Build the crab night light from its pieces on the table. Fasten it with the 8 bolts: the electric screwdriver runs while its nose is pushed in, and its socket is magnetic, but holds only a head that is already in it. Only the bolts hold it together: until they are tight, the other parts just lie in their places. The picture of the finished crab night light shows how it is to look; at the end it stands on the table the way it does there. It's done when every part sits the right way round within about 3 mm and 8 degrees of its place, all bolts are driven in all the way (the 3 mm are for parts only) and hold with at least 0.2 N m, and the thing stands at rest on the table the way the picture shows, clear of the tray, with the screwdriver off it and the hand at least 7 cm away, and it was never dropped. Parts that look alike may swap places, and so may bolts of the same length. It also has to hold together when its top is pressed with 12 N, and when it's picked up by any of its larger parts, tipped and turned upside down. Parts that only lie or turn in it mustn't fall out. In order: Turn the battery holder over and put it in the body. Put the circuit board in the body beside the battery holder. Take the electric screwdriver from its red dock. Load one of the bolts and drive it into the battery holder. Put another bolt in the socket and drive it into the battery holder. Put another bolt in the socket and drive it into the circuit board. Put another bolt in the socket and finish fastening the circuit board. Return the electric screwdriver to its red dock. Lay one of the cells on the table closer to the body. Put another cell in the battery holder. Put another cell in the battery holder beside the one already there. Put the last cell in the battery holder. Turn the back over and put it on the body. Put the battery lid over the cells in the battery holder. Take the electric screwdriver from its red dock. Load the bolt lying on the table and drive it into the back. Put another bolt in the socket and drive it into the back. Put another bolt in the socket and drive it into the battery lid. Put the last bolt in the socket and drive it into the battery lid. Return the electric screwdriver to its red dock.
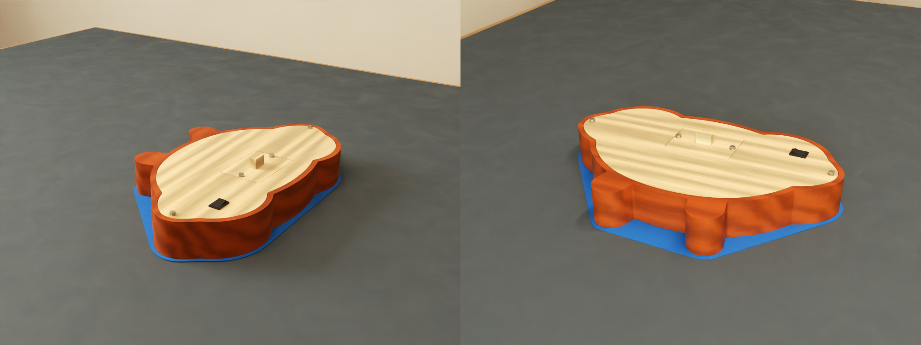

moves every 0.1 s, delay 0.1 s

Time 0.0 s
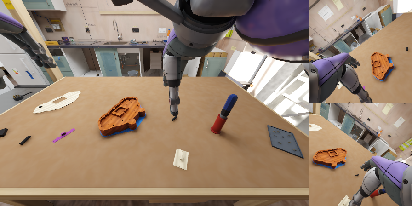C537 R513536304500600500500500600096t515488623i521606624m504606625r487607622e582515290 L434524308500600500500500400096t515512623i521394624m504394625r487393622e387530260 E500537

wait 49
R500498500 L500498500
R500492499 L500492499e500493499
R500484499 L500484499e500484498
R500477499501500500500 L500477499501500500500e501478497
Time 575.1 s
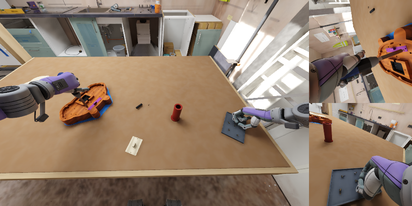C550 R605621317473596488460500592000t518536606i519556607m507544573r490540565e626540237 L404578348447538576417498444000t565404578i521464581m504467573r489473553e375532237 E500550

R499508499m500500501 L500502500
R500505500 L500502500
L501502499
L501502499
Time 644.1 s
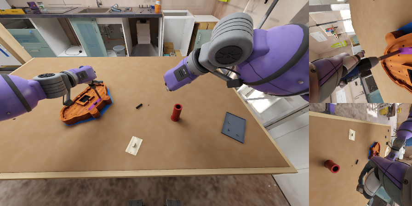C550 R522568331517570570411541480000t518539607i519551608m507544571r490541563e602541282 L412583368448540576417497445000t565404578i521465580m505467572r489474552e382537258 E500550

hold
L500504500
hold
L500505500
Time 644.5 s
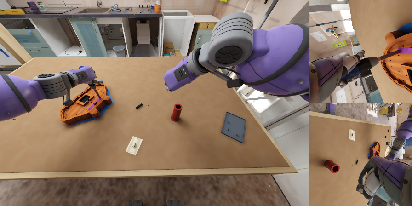C550 R522568331517570570411541480000t518539607i519551608m507544571r490541563e602541282 L412583368448540576417497444000t565404578i521465580m505467572r489474552e382537258 E500550

hold
hold
hold
hold
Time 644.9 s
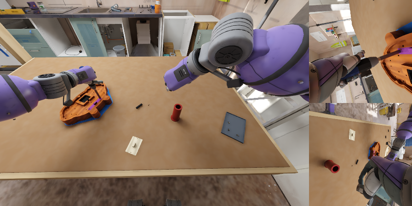C550 R522568331517570570411541480000t518539607i519551608m507544571r490541563e602541282 L412583368448540576417497444000t565404578i521465580m505467572r489474552e382537258 E500550

L500505499
hold
Li501499493m500498494
L500505500i501499493
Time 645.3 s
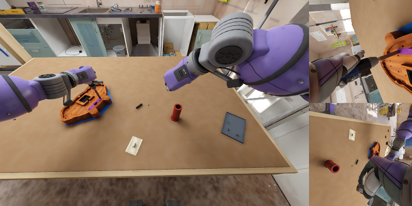C550 R522568331517570570411541480000t518539607i519551608m507544571r490541563e602541282 L412583368447540575417497444000t564403578i521465580m505468572r489474552e382537258 E500550

hold
hold
hold
hold
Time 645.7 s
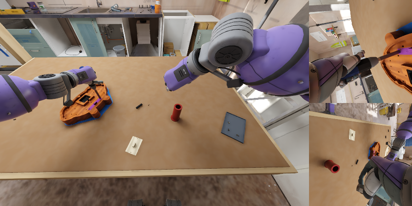C550 R522568331517570570411541480000t518539607i519551608m507544571r490541563e602541282 L412583368448540576417497444000t564404578i521465580m504468572r489474552e382537258 E500550

hold
hold
hold
hold
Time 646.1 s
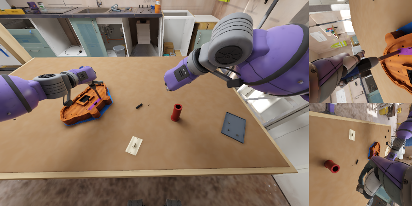C550 R522568331517570570411541480000t518539607i519551608m507544571r490541563e602541282 L412583368448540576417497445000t564404578i521465580m504468572r489474552e382537258 E500550

hold
hold
hold
hold
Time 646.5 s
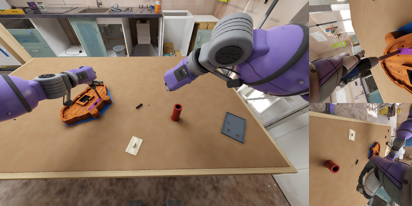C550 R522568331517570570411541480000t518539607i519551608m507544571r490541563e602541282 L412583368448540576417497445000t564404578i521465580m504468572r489474552e382537258 E500550

hold
hold
hold
hold
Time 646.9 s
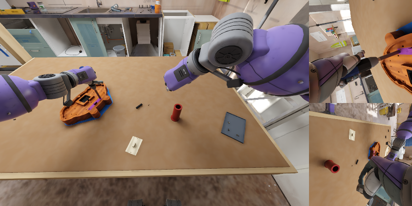C550 R522568331517570570411541480000t518539607i519551608m507544571r490541563e602541282 L412583368448540576417497445000t564404578i521465580m504468572r489474552e382537258 E500550

hold
hold
hold
hold
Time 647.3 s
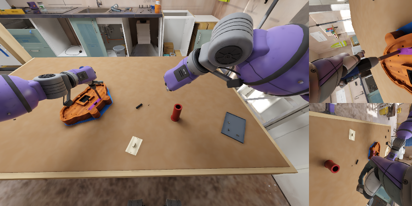C550 R522568331517570570411541480000t518539607i519551608m507544571r490541563e602541282 L412583368448540576417497445000t564404578i521465580m504468572r489474552e382537258 E500550

hold
hold
hold
hold
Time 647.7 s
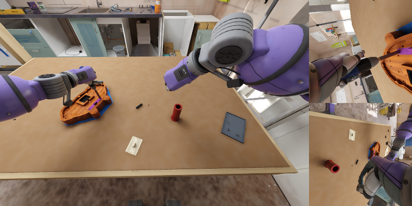C550 R522568331517570570411541480000t518539607i519551608m507544571r490541563e602541282 L412583368448540576417497445000t564404578i521465580m504468572r489474552e382537258 E500550

hold
hold
hold
hold
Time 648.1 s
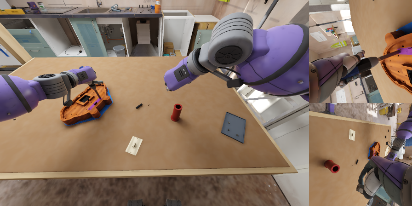C550 R522568331517570570411541480000t518539607i519551608m507544571r490541563e602541282 L412583368448540576417497445000t564404578i521465580m504468572r489474552e382537258 E500550

hold
hold
hold
hold
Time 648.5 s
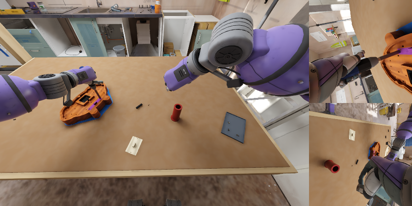C550 R522568331517570570411541480000t518539607i519551608m507544571r490541563e602541282 L412583368448540576417497445000t564404578i521465580m504468572r489474552e382537258 E500550

hold
hold
hold
hold
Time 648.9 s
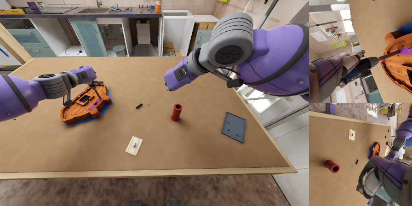C550 R522568331517570570411541480000t518539607i519551608m507544571r490541563e602541282 L412583368448540576417497445000t564404578i521465580m504468572r489474552e382537258 E500550

hold
hold
hold
hold
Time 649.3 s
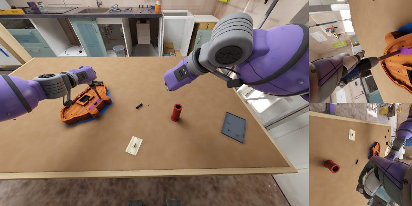C550 R522568331517570570411541480000t518539607i519551608m507544571r490541563e602541282 L412583368448540576417497445000t564404578i521465580m504468572r489474552e382537258 E500550

hold
hold
hold
hold
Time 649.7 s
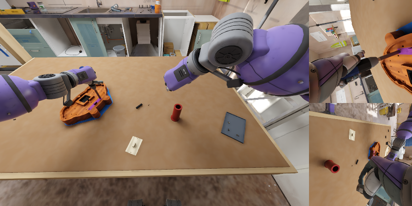C550 R522568331517570570411541480000t518539607i519551608m507544571r490541563e602541282 L412583368448540576417497445000t564404578i521465580m504468572r489474552e382537258 E500550

hold
hold
hold
hold
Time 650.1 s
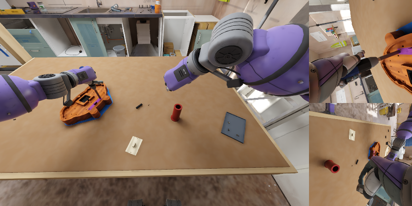C550 R522568331517570570411541480000t518539607i519551608m507544571r490541563e602541282 L412583368448540576417497445000t564404578i521465580m504468572r489474552e382537258 E500550

hold
hold
hold
hold
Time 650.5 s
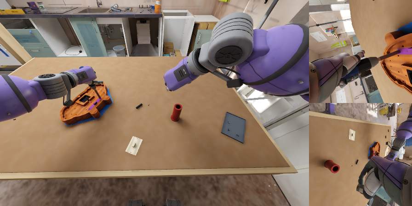C550 R522568331517570570411541480000t518539607i519551608m507544571r490541563e602541282 L412583368448540576417497445000t564404578i521465580m504468572r489474552e382537258 E500550

R500498501t500501499i500499500 L500502500
R502493500500502501500t500499499i500503500m500500501r500499501 L500497499
R505491500500505502500t500496500i499507500m500500502r500499503 L500491499
R511493500499509504500t500495500i499509500 L500487500
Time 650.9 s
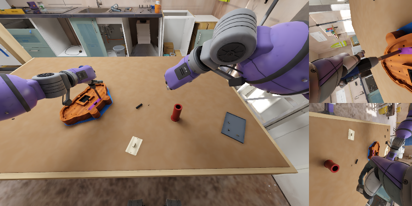C550 R523566331517570569410540482000t517539606i519552608m507544571r490541563e602540282 L412582368448540575417497444000t565404578i521465580m504468572r489474552e382537258 E500550

R516495499499513506500m500500502 L501478501
R519497498499516507500t500497500 L501473500e498486498
R520498499499517508500 L503470499
R520498499500517508500 L508472497500501499500
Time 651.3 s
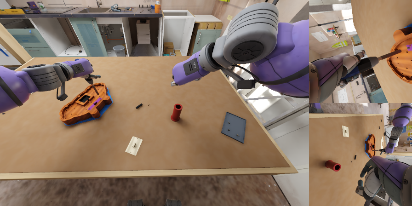C550 R531564331525573564405532500003t517534606i518560608m507544574r490540566e606540278 L413572368448539576417497444000t565404578i521465580m504468572r489474552e381533257 E500550

R520497499500517507500 L518478495500502500500
R521497499499517507500 L531486493499504500500
R521497499499516507500e512495484 L541492491499505500500
R520497500499516507500 L544495489500505500500
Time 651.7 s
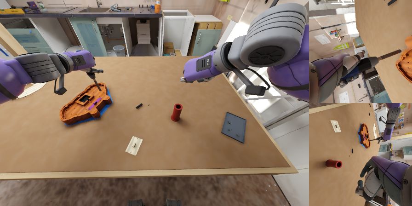C550 R540562330531577556405521524003t517534606i518560608m507544574r490540566e612540271 L423564366451539578415497448000t565404578i521465580m504468572r489474552e381529257 E500550

R520498499499517507500 L545495488500505499500
R521498499499517507500 L544497488499505499500e508497516
R521497499500517507500e509497485 L544496489499506500500
R520497499500517508500 L544496489499506500500
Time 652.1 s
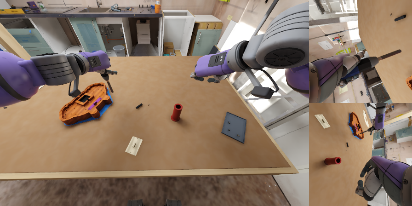C550 R552563329536581546413511548003t518534606i518560608m507544574r490540566e619539264 L445564361458539582410497456000t565404578i521465580m504468572r489474552e387530263 E500550

R519497499499516508500 L543495489499506500500
R520500499499516507500 L544498489499506500500
R520498500500516507500 L543494490500506499500
R521497500499517507500 L544494489499506499500
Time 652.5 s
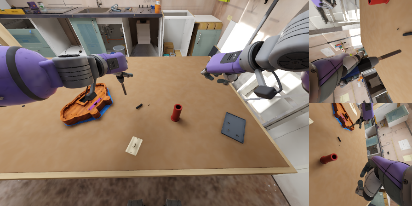C550 R557562329536585538424503565003t518534606i518560608m507544574r490540566e619537258 L459562357464539585408496462000t565404578i521465580m504468572r489474552e390528272 E500550

R522497500499517507500 L545494488499506500500
R521498500499516507500 L544495488499505500500
R521498500499517507500 L545495488500505500500e526496524
R522497500499517507500 L545495488500506500500
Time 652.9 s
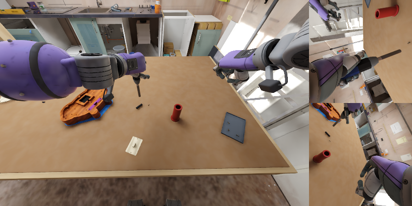C550 R567561329535590526446497584003t518534606i518560608m507544574r490540566e622536253 L481560352472540587404496471000t565404578i521465580m504468572r489474552e399528282 E500550

R522497500500516507500 L544495489499506500500
R522497499500517507500 L544496488499506500500e531495521
R522497499499517507500 L543495488499506500500
R522496499499517508500 L543495488499506499500
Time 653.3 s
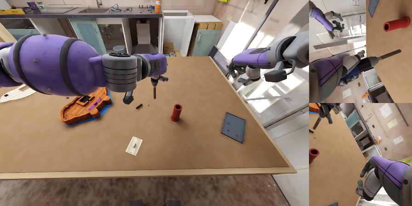C550 R575560328531593518466493594003t518534606i518560608m507544574r490540566e624535249 L498558348478540589402496478000t565404578i521465580m504468572r489474552e411526291 E500550

R522496499500516508500 L543494489500506499500e534496516
R522498499499516507500e503495491 L543495490500505500500
R521497499499517507500 L539495491499505500500
R520496499500517507500 L531497493499504500500
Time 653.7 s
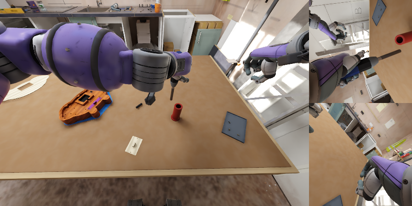C550 R589557327522597509495492600003t518534606i518560608m507544574r490540566e627533243 L523555342487539591401496488000t565404578i521465580m504468572r489474552e429524298 E500550

R520500499499516507500 L521505494499503500500
R521498499499516507500 L512507497
R522498499499517507500 L506512498
R522497499499517507500 L501514499500501500500
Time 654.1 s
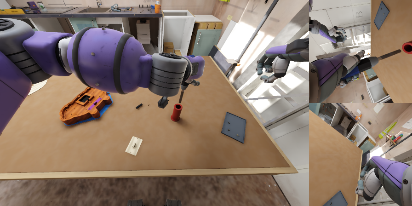C550 R594557327513599503521494598003t518534606i518560608m507544574r490540566e626531242 L528557340490540591401496490000t565404578i521465580m504468572r489474552e435524301 E500550

R521497499499516507500 L499511499
R520498499499515506500 L499505500
R519498499500513505500
R513499499500509504500 L500500500
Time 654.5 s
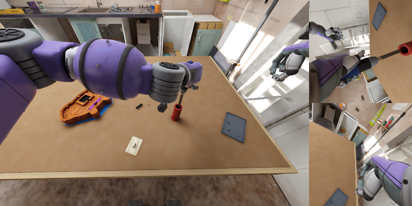C550 R603556326503600500544499590003t518534606i518560608m507544574r490540566e626530240 L528561340490540591400496491000t565404578i521465580m504468572r489474552e435528301 E500550

R508499499500506502500
hold
hold
R499500500500500500500
hold
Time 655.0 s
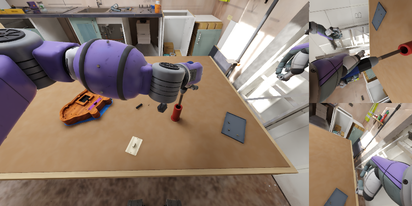C550 R606556326500600500550500587003t518534606i518560608m507544574r490540566e626530239 L528561340490540591400496491000t565404578i521465580m504468572r489474552e435528301 E500550

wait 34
L500501500
L500506501499500501500
L501511501
L501517500499500501500
